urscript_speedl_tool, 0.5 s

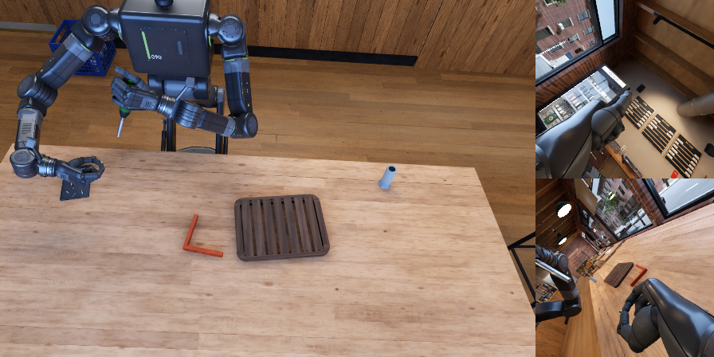R -481 950 764, 75 22 62, 62 10 -78, 0, tips 18 41 106, 19 53 107, 7 45 63, -10 43 56, -22 42 51. L -383 661 854, -75 -25 61, 50 40 77, 0, tips 66 -94 79, 22 -42 76, 5 -40 75, -11 -37 73, -29 -47 77. Base. Camera 1881, 4 79 61, 100 -6 0

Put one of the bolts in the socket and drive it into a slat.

speedl(in_tool([0.051, 0.008, 0.030, 0.01, 0.00, 0.00]), a=5) # right
rq_move(255) # right
set_thumb([-0.002, 0.000, 0.001]) # right
set_index([0.000, 0.000, 0.000]) # right
set_middle([0.000, 0.000, 0.000]) # right
set_ring([0.000, 0.000, 0.000]) # right
set_little([0.000, 0.000, 0.000]) # right
speedl(in_tool([-0.062, 0.006, 0.001, 0.01, 0.00, 0.04]), a=5) # left
rq_move(255) # left
set_thumb([0.000, 0.000, 0.000]) # left
set_index([0.000, 0.000, 0.000]) # left
set_middle([0.000, 0.000, 0.000]) # left
set_ring([0.000, 0.000, 0.000]) # left
set_little([0.000, 0.000, 0.000]) # left
set_base([0.000, 0.000, 0.000])
